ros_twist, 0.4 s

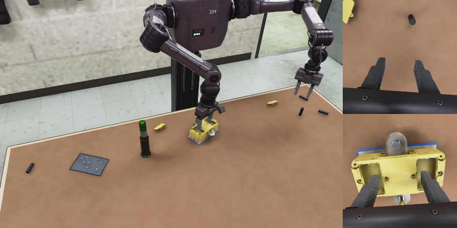R 431 -100 823, 0 -4 -100, 44 -90 4, 66. L 474 398 917, 9 -12 -99, 80 59 0, 46. Base. Camera 1326 -548 1736, -72 23 -65, 31 95 -1

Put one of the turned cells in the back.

right_twist: {linear: {x: -0.026, y: -0.089, z: 0.077}, angular: {x: 0.01, y: -0.02, z: -0.26}}
right_gripper: {position: 0.066}
left_twist: {linear: {x: -0.002, y: 0.022, z: -0.019}, angular: {x: -0.07, y: -0.25, z: -1.09}}
left_gripper: {position: 0.051}
cmd_vel: {linear: {x: 0.000, y: 0.000}, angular: {z: 0.000}}
